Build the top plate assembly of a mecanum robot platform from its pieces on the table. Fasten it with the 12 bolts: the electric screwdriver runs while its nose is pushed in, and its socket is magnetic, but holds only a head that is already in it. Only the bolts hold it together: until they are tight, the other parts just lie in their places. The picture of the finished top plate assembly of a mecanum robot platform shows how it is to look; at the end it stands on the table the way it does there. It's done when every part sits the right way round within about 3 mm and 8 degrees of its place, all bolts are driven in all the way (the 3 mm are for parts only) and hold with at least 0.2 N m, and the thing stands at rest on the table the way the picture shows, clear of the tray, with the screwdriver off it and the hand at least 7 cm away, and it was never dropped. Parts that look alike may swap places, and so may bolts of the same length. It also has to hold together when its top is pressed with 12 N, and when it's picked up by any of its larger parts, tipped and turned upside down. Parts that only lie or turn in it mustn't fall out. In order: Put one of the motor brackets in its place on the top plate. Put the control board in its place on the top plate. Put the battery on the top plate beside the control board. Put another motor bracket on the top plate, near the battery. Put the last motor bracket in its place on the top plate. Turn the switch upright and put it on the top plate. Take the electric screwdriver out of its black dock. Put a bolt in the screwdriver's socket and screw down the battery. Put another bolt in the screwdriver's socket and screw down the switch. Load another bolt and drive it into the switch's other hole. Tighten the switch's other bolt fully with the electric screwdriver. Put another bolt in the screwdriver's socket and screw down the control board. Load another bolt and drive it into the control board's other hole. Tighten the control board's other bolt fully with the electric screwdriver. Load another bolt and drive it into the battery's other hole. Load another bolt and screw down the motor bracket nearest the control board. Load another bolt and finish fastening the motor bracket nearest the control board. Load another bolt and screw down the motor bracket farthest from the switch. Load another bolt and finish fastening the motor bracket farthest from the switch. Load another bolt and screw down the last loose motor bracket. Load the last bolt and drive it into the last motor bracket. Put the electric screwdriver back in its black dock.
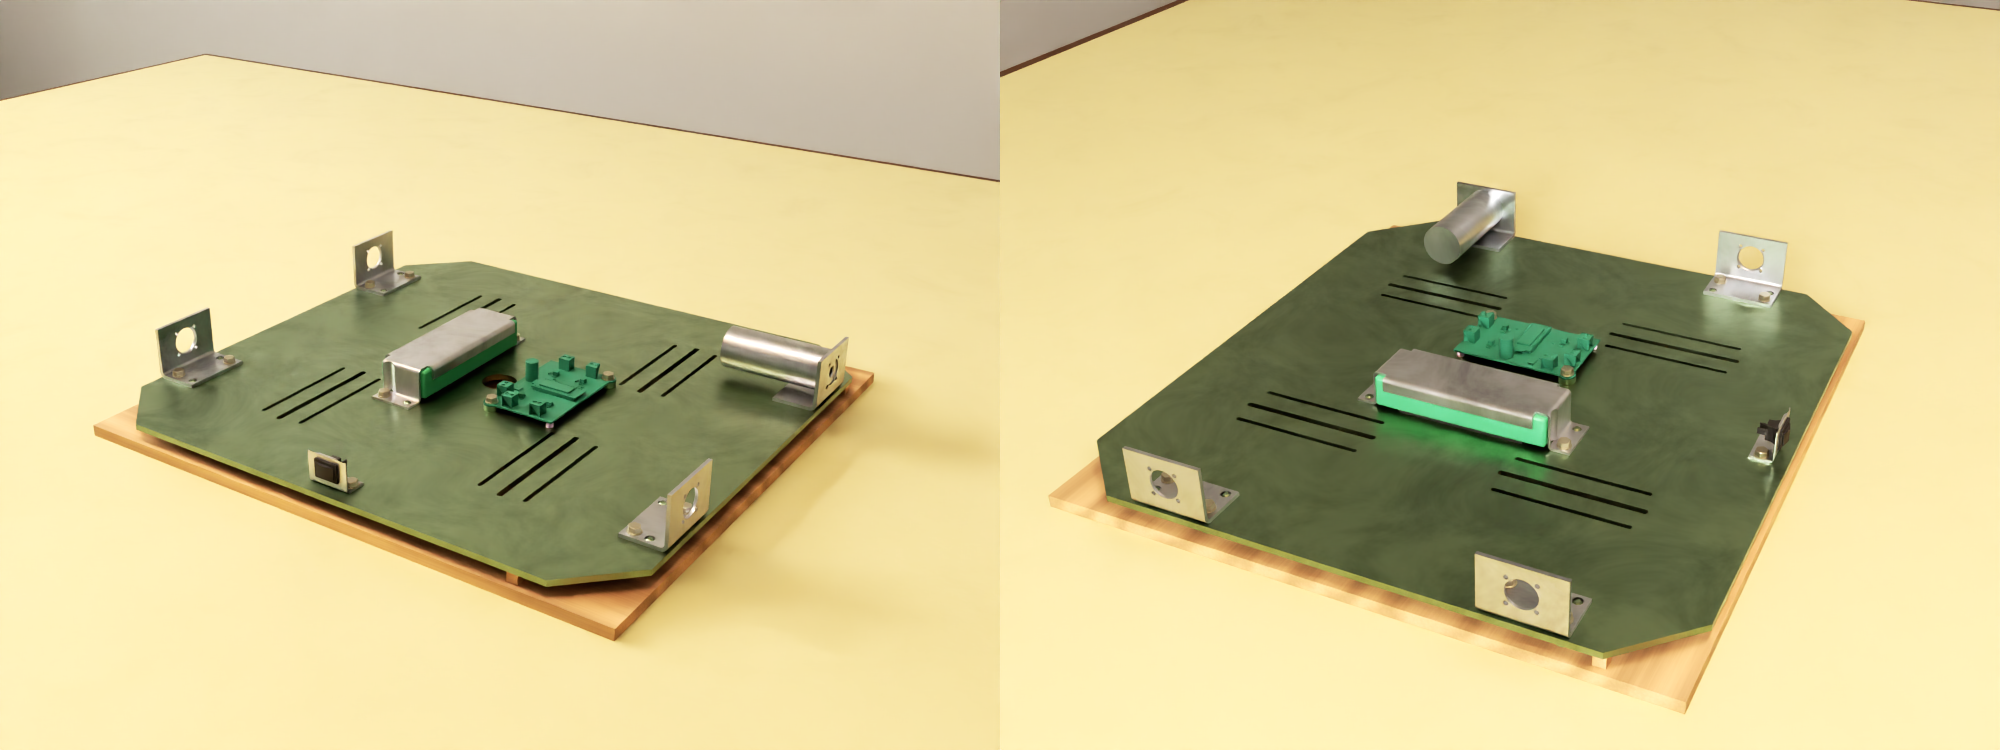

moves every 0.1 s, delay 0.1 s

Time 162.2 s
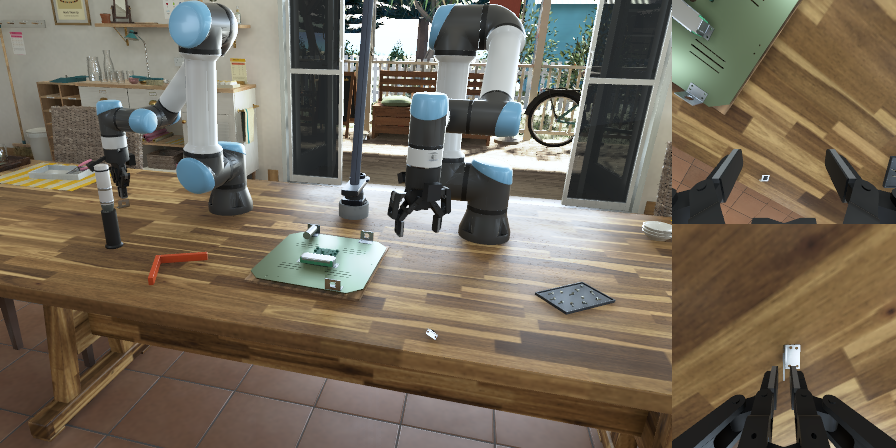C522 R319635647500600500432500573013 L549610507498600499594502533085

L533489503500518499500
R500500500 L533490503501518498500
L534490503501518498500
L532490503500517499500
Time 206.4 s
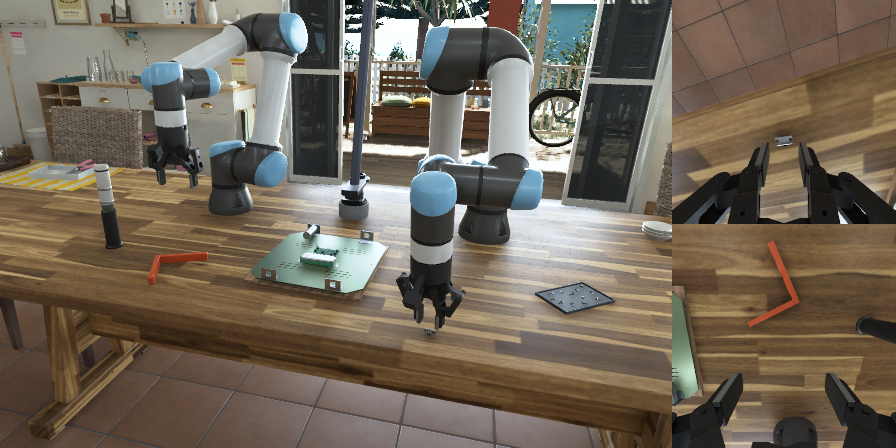C522 R396601559499600500403499525085 L548637459508598517414498551033

L499500500500493499500
L500500500500496499500
L500500500500498499500
hold
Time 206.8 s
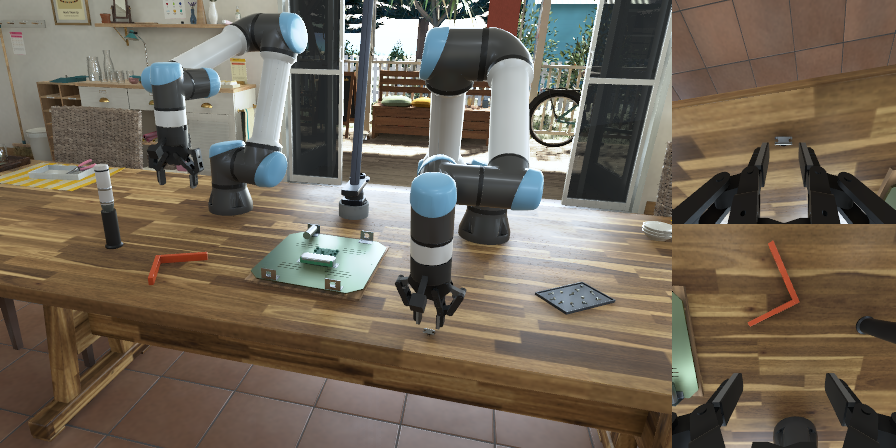C522 R396601559499600500403499525085 L548637459508598518408500540033

L500500500500499500500
hold
hold
hold
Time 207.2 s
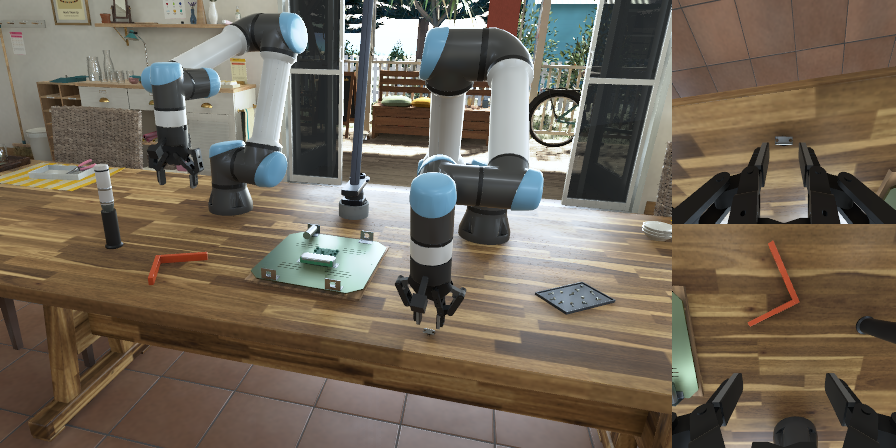C522 R396601559499600500403499525085 L548637459508598519408500539033

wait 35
L500506501
L501512502
L501514503
L501511502
L501508501
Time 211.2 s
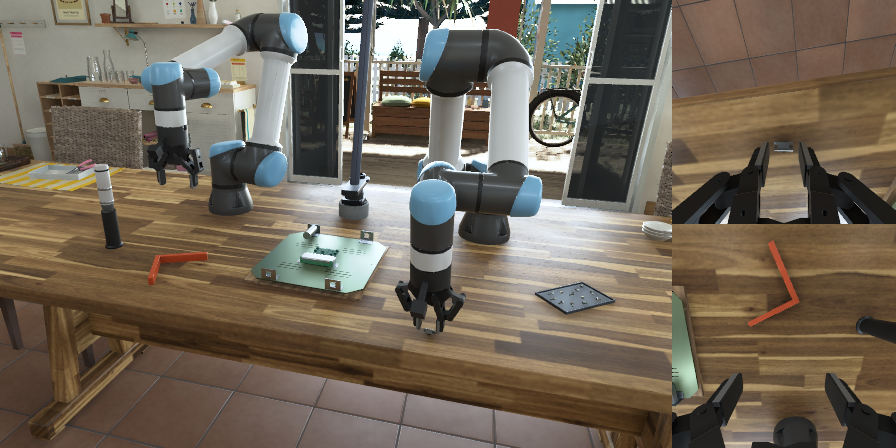C522 R396601559499600500403499525085 L548641460508598519408500539033

L501505501
L501502500
hold
L500500500
